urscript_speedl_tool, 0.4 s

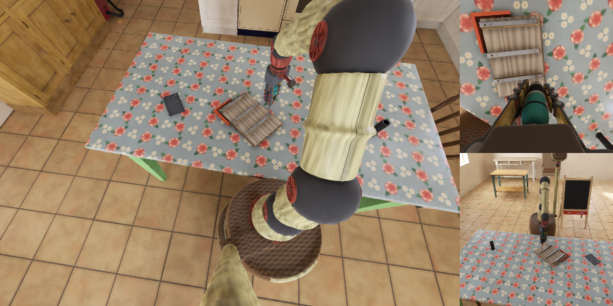R 201 673 588, 8 99 7, 78 -10 61, 34. Base. Camera 1623, 0 91 40, 100 0 0

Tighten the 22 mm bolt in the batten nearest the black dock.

speedl(in_tool([-0.001, 0.052, 0.028, 0.22, 0.00, 0.06]), a=5)
rq_move(253)
set_base([0.000, 0.000, 0.000])
